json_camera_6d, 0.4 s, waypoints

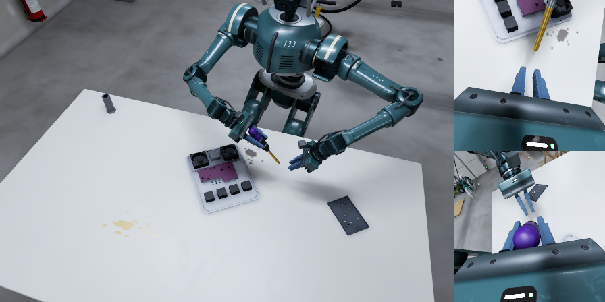R 133 -38 1197, 82 56 13, -45 77 -45, 32. L 259 56 1247, -56 38 73, 28 -75 60, 16. Base. Camera 1136, 0 -62 -78
{"right": {"position": [0.133, -0.038, 1.197], "rotation": [0.355, -0.313, -0.881, -0.452, 0.767, -0.455], "gripper": 0.032}, "left": {"position": [0.259, 0.056, 1.247], "rotation": [-0.778, -0.540, -0.321, 0.276, -0.753, 0.598], "gripper": 0.016}, "base": [0.000, 0.000, 0.000]}

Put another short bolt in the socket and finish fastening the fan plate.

{"right": {"position": [0.027, -0.048, 1.211], "rotation": [0.577, -0.224, -0.786, -0.420, 0.744, -0.520], "gripper": 0.000}, "left": {"position": [0.355, 0.121, 1.223], "rotation": [-0.927, -0.127, -0.353, -0.076, -0.859, 0.506], "gripper": 0.016}, "base": [0.000, 0.000, 0.000]}
